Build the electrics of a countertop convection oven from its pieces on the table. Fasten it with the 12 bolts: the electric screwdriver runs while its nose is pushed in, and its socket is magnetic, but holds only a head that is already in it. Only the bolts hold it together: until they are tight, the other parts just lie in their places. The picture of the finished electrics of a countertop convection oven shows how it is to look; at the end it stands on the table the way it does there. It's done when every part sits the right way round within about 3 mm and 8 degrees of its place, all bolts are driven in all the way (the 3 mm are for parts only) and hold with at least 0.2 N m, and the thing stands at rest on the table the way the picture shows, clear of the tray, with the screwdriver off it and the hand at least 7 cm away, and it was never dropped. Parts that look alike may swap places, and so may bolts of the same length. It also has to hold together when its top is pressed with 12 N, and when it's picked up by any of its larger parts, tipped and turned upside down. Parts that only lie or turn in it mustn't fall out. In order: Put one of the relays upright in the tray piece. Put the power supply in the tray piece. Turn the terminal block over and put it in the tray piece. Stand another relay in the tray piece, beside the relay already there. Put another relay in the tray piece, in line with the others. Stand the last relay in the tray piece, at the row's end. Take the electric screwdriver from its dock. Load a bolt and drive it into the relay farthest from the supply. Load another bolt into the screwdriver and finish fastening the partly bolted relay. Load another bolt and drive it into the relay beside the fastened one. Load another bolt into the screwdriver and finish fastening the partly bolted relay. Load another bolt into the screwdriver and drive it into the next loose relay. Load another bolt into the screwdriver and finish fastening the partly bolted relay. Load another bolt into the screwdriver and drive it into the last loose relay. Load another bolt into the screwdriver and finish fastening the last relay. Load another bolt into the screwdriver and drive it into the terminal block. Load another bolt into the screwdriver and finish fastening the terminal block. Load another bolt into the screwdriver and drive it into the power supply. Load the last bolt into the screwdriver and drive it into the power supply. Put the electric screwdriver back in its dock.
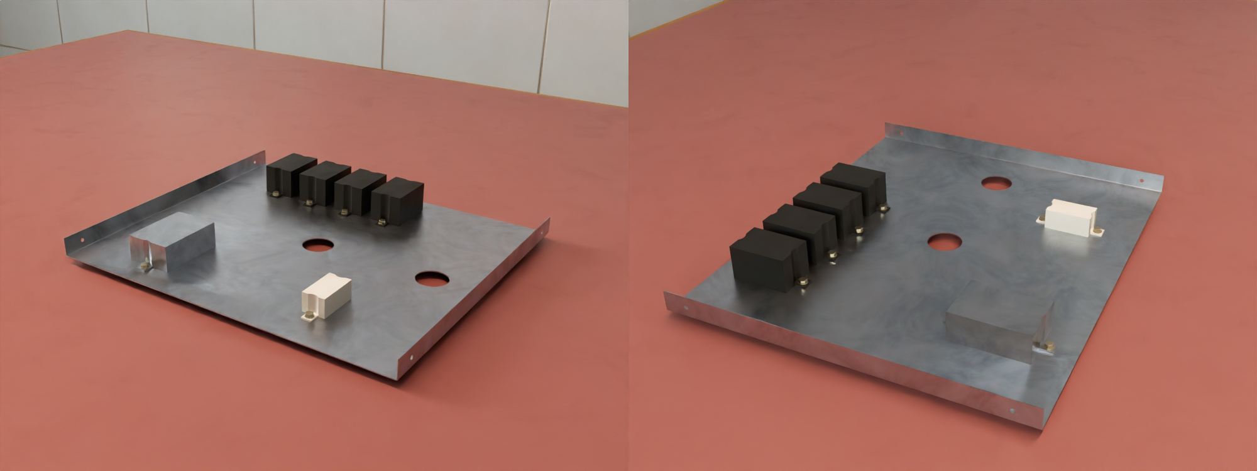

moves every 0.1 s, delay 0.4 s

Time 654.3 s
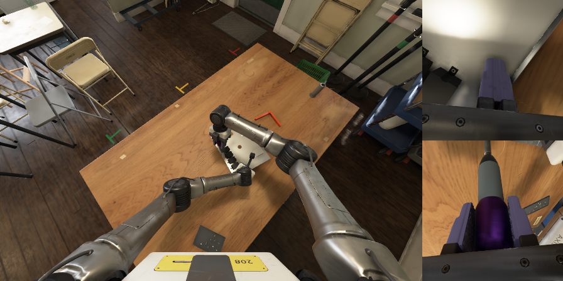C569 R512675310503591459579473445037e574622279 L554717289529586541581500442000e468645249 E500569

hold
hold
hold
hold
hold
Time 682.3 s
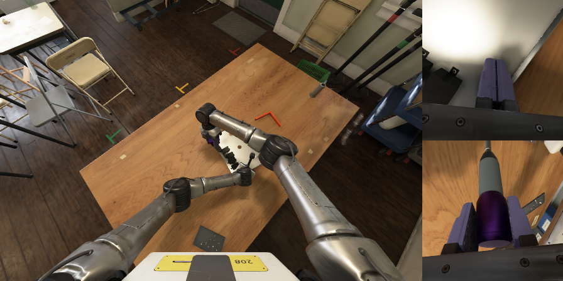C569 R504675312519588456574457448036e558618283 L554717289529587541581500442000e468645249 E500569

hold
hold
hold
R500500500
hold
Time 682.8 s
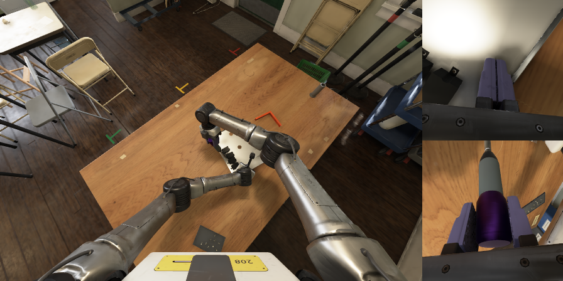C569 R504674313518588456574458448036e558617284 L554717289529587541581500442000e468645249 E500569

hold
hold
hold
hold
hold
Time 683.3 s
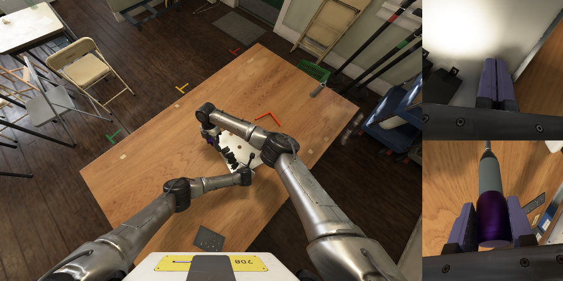C569 R504674313518588455574458448036e558617284 L554717289529587541581500442000e468645249 E500569

hold
hold
hold
hold
hold
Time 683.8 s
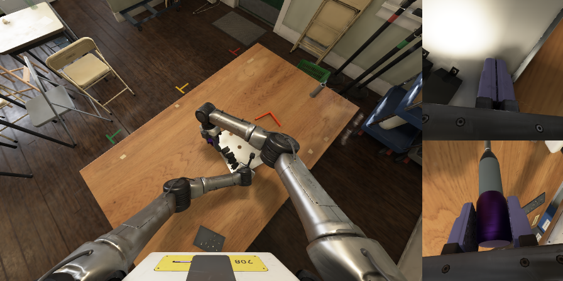C569 R504674313518588456574458448036e558617284 L554717289529587541581500442000e468645249 E500569

hold
hold
hold
hold
hold
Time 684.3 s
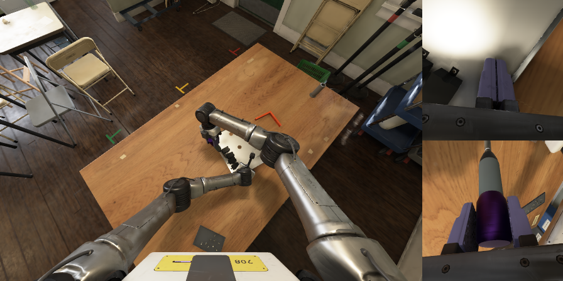C569 R504674313518588456574458448036e558617284 L554717289529587541581500442000e468645249 E500569

hold
hold
hold
hold
hold
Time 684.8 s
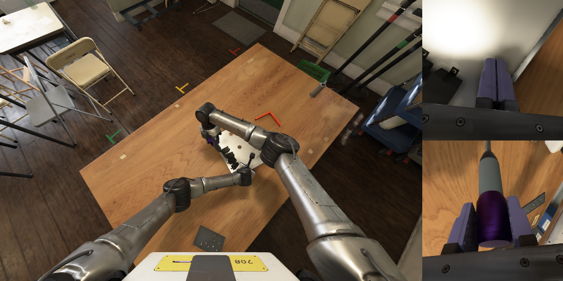C569 R504674313518588456574458448036e558617284 L554717289529587541581500442000e468645249 E500569

hold
hold
hold
hold
hold
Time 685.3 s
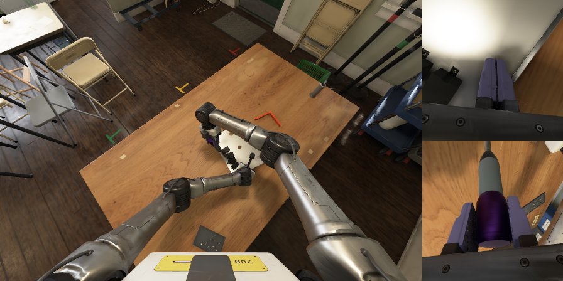C569 R504674313519588456574458448036e558617284 L554717289529587541581500442000e468645249 E500569

hold
hold
hold
hold
hold
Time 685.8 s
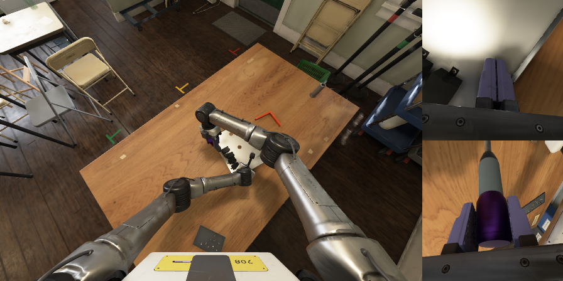C569 R504674313519588455574458448036e558617284 L554717289529587541581500442000e468645249 E500569

hold
hold
hold
hold
hold
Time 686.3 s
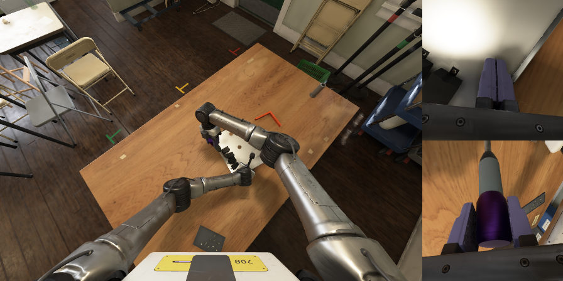C569 R504674313519588455574458448036e558617284 L554717289529587541581500442000e468645249 E500569

hold
hold
hold
hold
hold
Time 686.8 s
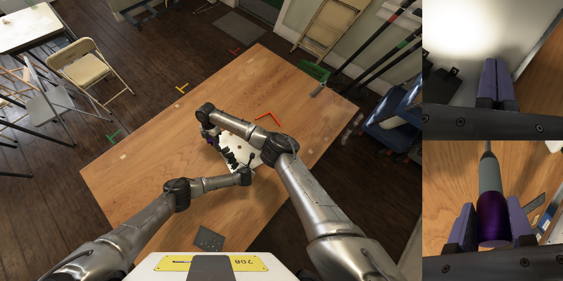C569 R504674313518588456574458448036e558617284 L554717289529587541581500442000e468645249 E500569

R500499500
R500498500
R499497500
R499496500
R498496501
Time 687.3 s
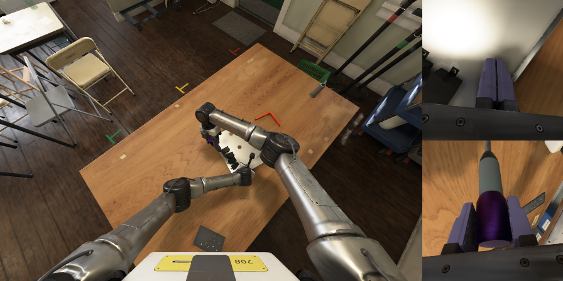C569 R504674313519588455574458448036e558617284 L554717289529587541581500442000e468645249 E500569

R498496501
R498497501
R499497500
R499498500
hold
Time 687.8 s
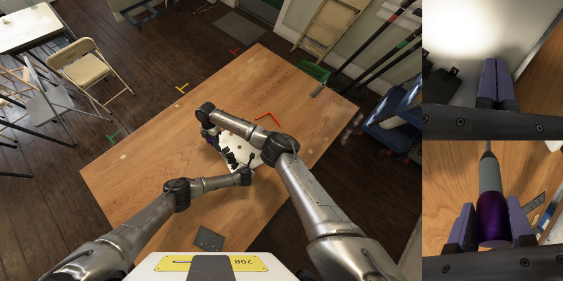C569 R503673313518588456574458447036e558616285 L554717289529586541581500442000e468645249 E500569

R500499499
R500499499
hold
hold
hold
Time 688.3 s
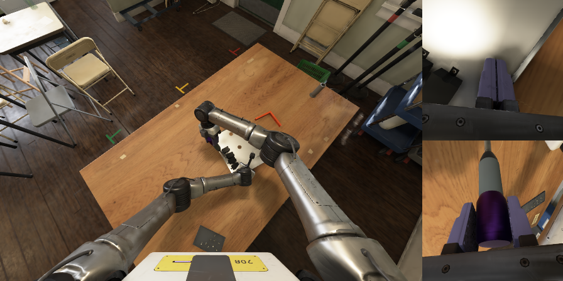C569 R503672313518588456574458447036e558616285 L554717289529586541581500442000e468645249 E500569

hold
hold
hold
hold
R499498500
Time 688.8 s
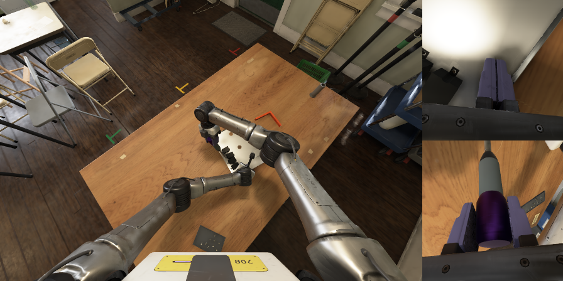C569 R503672313518588456574458447036e558616285 L554717289529586541581500442000e468645249 E500569

R499496500
R497493500e499494504
R496491500
R495488502e497489506
R494486502
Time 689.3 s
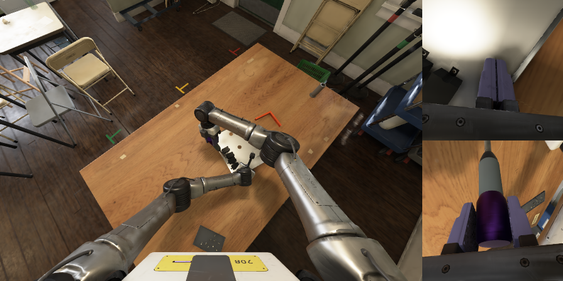C569 R503672313518588456574458447036e558616285 L554717289529586541581500442000e468645249 E500569

R496486502500500501500e501490506
R500488501500500503500
R506489502501499505500
R509490501502499508500
R512491500503499509500
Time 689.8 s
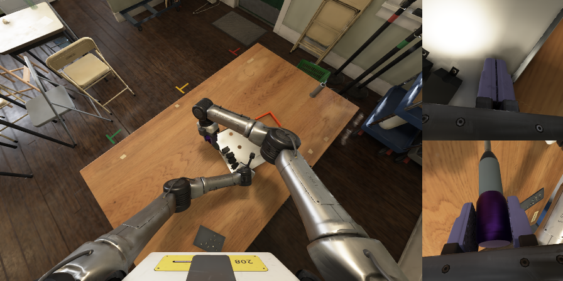C569 R500667314518588456574458447036e557611287 L554717289529587541581500442000e468645249 E500569

R514491499503499510500
R514492499503498511500
R514494499504498511500
R514495499504498511500
R514495498504498511500
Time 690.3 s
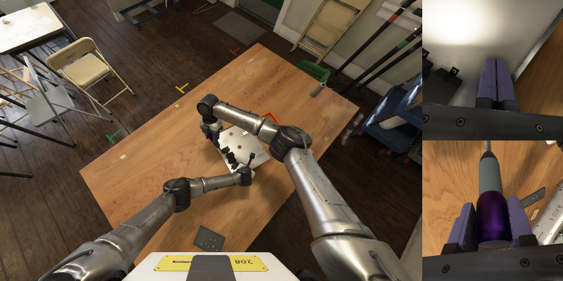C569 R505661314506592460580472447036e570611287 L554717289529587541581500442000e468645249 E500569

R513496498504499510500
R512497498503499508500
R509498499502499506500
R505498499501499504500
hold
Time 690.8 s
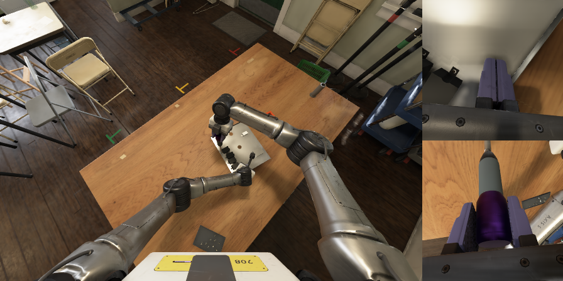C569 R511659314489594466585491449036e585613283 L554717289529587541581500442000e468645249 E500569

hold
hold
hold
hold
hold
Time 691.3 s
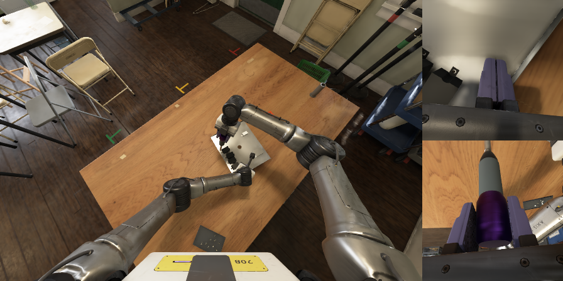C569 R515658313482593469586499449036e589613280 L554717289529586541581500442000e468645249 E500569

hold
hold
hold
hold
hold
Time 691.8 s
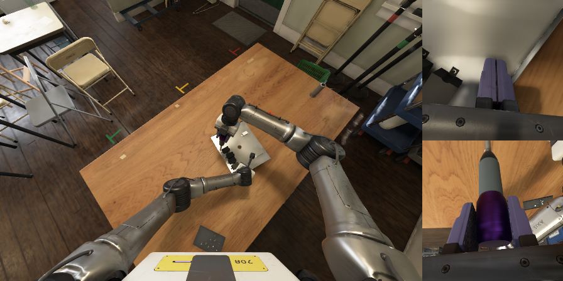C569 R515658313482593469586499449036e589613280 L554717289529586541581500442000e468645249 E500569

hold
hold
hold
hold
hold
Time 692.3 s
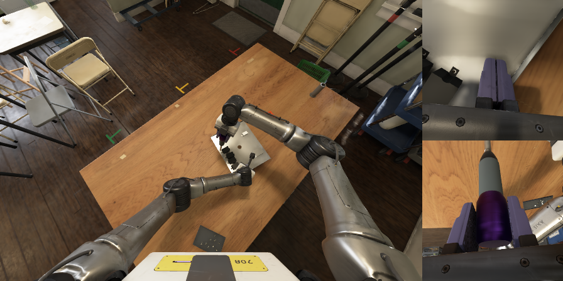C569 R515658313482593469586499449036e589613280 L554717289529586541581500442000e468645249 E500569

hold
hold
hold
hold
hold
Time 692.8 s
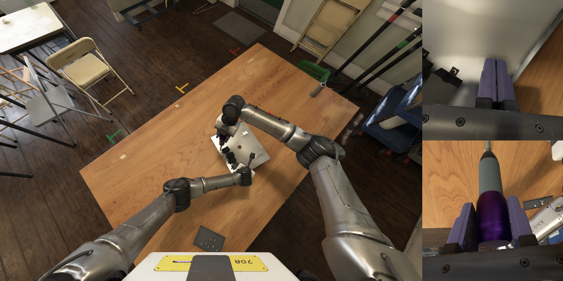C569 R515658313482593469586499449036e589613280 L554717289529586541581500442000e468645249 E500569

hold
hold
hold
hold
hold
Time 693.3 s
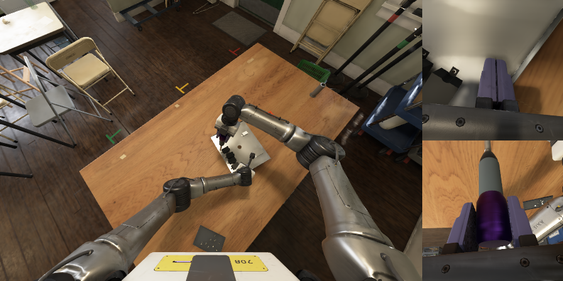C569 R515658313482593469586499449036e589613280 L554717289529586541581500442000e468645249 E500569

hold
hold
hold
hold
hold
